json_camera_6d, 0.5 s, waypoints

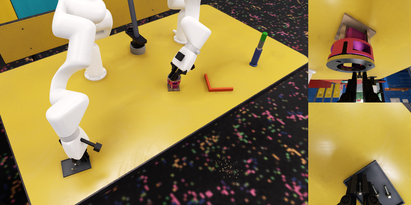R -293 222 1003, 13 70 70, -23 71 -67, 10. L 100 -142 1252, -54 79 29, 57 59 -56, 11. Camera 1674, 1 -69 -73
{"right": {"position": [-0.293, 0.222, 1.003], "rotation": [0.965, 0.075, -0.251, -0.229, 0.710, -0.666], "gripper": 0.010}, "left": {"position": [0.100, -0.142, 1.252], "rotation": [0.616, 0.140, 0.775, 0.574, 0.595, -0.563], "gripper": 0.011}}

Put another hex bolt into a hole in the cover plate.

{"right": {"position": [-0.293, 0.222, 1.003], "rotation": [0.965, 0.075, -0.251, -0.228, 0.710, -0.666], "gripper": 0.000}, "left": {"position": [0.100, -0.142, 1.252], "rotation": [0.616, 0.140, 0.775, 0.574, 0.595, -0.563], "gripper": 0.021}}
